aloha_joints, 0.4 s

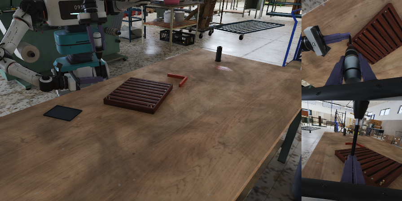R joints 35 40 -60 84 -35 52 -103, 439 -10 98, 0 99 -11, 100 0 0, 0. L joints 104 14 -86 105 -95 94 -89, 445 0 260, 34 0 -94, 0 100 0, 37. Torso joints 341. Base. Camera 1524 -322 559, -77 44 -47, 49 87 0
[1.812, 0.249, -1.503, 1.837, -1.666, 1.640, -1.559, 0.29, 0.619, 0.706, -1.055, 1.466, -0.614, 0.913, -1.796, 0.00, 0.341, 0.000, 0.000, 0.000]

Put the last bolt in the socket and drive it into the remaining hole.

[1.811, 0.250, -1.500, 1.836, -1.661, 1.641, -1.560, 0.00, 0.615, 0.708, -1.051, 1.466, -0.609, 0.917, -1.800, 0.18, 0.342, 0.000, 0.000, 0.000]
